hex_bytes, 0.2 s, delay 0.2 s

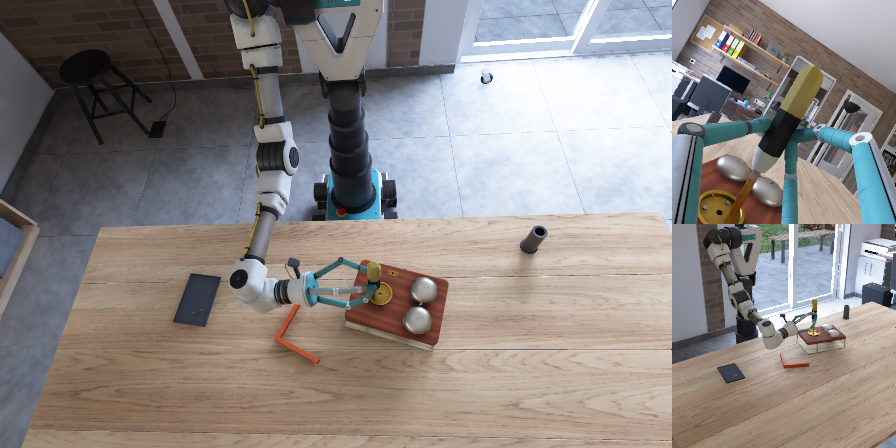R 10 845 327, 97 -24 -1, -2 -2 -100, 19, tips 0 -23 198, 4 12 195, -4 12 195. Base. Camera 1808, -8 86 50, 100 9 0

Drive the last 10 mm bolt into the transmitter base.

7DC8047F5800800800E3A800800800800800800800800800800800800
